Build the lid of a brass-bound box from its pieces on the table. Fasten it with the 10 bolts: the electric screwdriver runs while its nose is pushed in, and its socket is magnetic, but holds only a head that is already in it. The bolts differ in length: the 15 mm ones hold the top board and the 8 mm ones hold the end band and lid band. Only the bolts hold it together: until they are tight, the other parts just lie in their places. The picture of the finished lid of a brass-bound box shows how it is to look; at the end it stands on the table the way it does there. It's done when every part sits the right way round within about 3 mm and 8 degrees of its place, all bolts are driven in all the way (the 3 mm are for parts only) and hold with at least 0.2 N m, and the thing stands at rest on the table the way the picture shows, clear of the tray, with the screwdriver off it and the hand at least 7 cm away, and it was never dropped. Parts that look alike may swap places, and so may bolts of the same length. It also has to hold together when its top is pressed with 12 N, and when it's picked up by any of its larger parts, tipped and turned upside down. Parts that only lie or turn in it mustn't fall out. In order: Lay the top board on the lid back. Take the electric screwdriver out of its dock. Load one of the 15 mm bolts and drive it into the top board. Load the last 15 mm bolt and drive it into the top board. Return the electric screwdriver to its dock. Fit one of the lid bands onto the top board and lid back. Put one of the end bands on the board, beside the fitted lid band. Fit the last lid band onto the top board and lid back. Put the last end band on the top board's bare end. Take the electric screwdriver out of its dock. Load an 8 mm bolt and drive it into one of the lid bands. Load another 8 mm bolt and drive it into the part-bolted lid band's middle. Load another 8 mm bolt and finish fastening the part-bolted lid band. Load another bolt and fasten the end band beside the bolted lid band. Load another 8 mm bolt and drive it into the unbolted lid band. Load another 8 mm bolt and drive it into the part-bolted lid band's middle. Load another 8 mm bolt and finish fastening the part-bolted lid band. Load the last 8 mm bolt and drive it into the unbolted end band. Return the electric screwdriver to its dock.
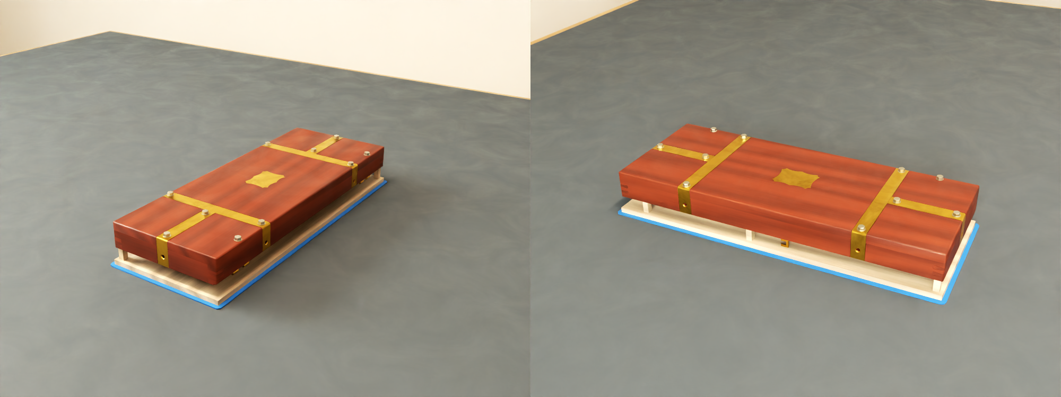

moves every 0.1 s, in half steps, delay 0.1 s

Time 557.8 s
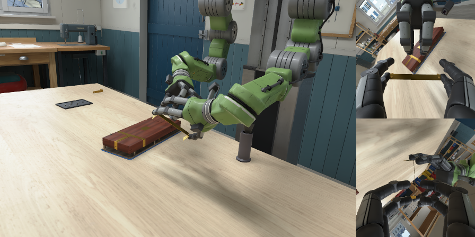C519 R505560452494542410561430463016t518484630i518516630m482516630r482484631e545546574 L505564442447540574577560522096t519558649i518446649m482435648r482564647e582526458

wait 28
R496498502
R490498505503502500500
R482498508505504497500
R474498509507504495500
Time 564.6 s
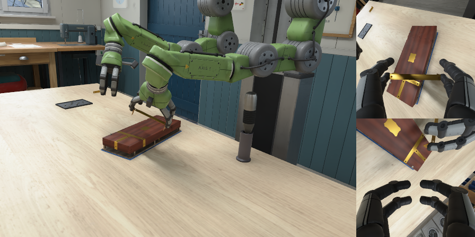C519 R445559490496588453516454412016t518484630i518516630m482516630r482484631e515528551 L485571478488574566592534478097t519559648i518446649m482435648r482564647e563522469

R478498526510508498500 L495500536491506492500
R478498526508508499500 L497502537492506493500
R478498526508506499500 L498502538492508493500
R476496527510506498500 L500504537492508493500
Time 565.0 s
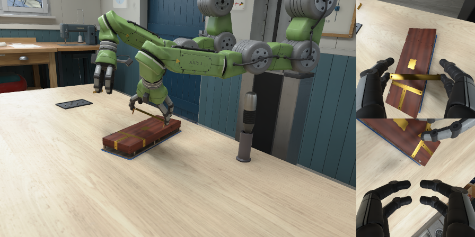C519 R439559496496592460510461409016t518484630i518516630m482516630r482484631e510525550 L484572487497580561592526471097t519559648i518446649m482435648r482564647e559520473

R476496524510506498500 L501504535492508493500
R476498524510506498500 L501504535492506493500
R476498524510506498500 L502502534492506493500
R478498526508506499500 L504504535492508493500
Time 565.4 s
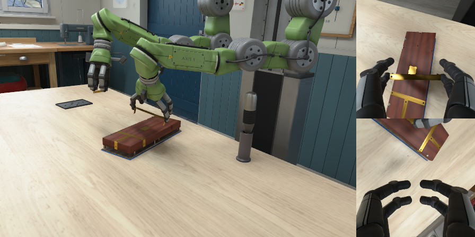C519 R434559501496594466506466406016t518484630i518516630m482516630r482484631e506523550 L484573494503582557592520465097t519559648i518446649m482435648r482564647e557519476

R478498526510508498500 L507504535492508493500
R478498531511508499500 L507504535492506493500
R477498538513508498500 L507504535492506493500
R476498543514510496500 L508504536492508493500
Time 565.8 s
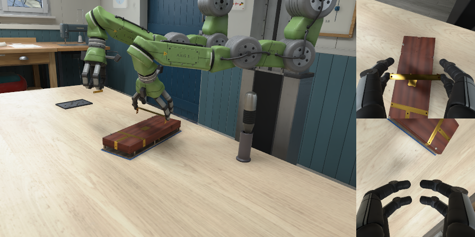C519 R428559508496596473500473404016t518484630i518516630m482516630r482484631e502521549 L485574501511585551590513459097t519559648i518446649m482435648r482564647e554518480

R474496551517512496500 L510504535492508493500
R473496564521514497500 L511502533494506495500
R477496570524516494500 L512502535494506495500
R479496570524518494500 L512504535492508493500e489506519
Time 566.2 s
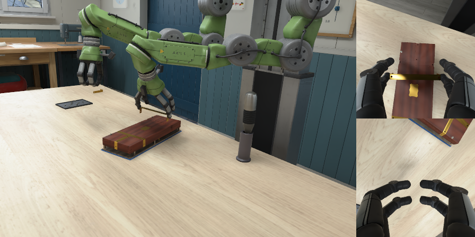C519 R421559522499599489489489401016t518484630i518516630m482516630r482484631e495515550 L487575510518587545588506454097t519559648i518446649m482435648r482564647e552517486

R483494557520514496500 L512506532492506493500
R490496536513508498500 L512508529494506495500e491510516
R496494517508504499500 L510512522495504496500
L508518512498502496500
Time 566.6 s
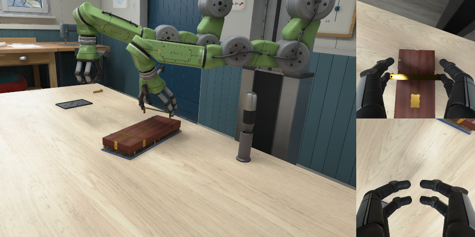C519 R418559531501600499481499402016t518484630i518516630m482516630r482484631e492514551 L489577515524589540586500450097t519559648i518446649m482435648r482564647e551518489

R503496500 L506516505
L504512501
hold
L503500500
